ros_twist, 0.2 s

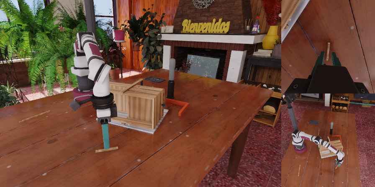R 529 -203 35, -1 0 -100, 86 -50 -1, 26. Camera 954 -446 395, -67 65 -36, 69 72 -1

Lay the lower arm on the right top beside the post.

twist: {linear: {x: -0.001, y: -0.005, z: -0.040}, angular: {x: 0.00, y: 0.00, z: 0.00}}
gripper: {position: 0.015}
